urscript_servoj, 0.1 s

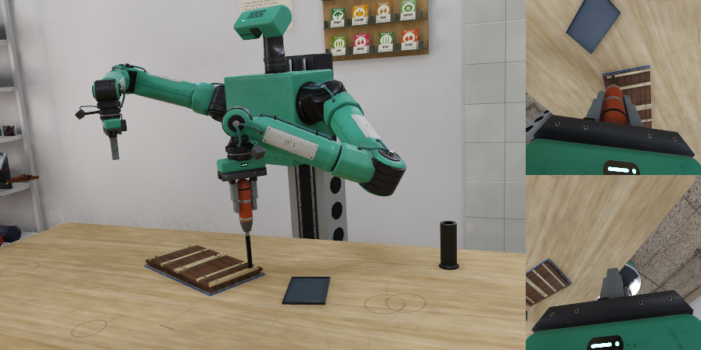R joints 122 56 -115 113 -74 85 77, 519 -291 273, 0 0 -100, -41 -91 0, 0. L joints 52 52 -40 111 74 -115 111, 536 326 189, 0 0 -100, 90 -43 0, 34. Torso joints 594. Base. Camera 1435 1323 528, -68 -70 -19, -70 71 -8
servoj([2.1221, 0.9785, -2.0153, 1.9778, -1.2861, 1.4838, 1.3459]) # right
rq_move(255) # right
servoj([0.9119, 0.9002, -0.6895, 1.9405, 1.2918, -2.0084, 1.9286]) # left
rq_move(176) # left
set_torso([0.594])
set_base([0.000, 0.000, 0.0000])

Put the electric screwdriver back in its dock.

servoj([2.1252, 0.9806, -2.0142, 1.9808, -1.2850, 1.4858, 1.3471]) # right
servoj([0.9886, 0.9492, -0.7506, 1.9549, 1.3629, -1.9823, 1.9526]) # left
rq_move(255) # left
set_base([0.000, 0.000, -0.0003])
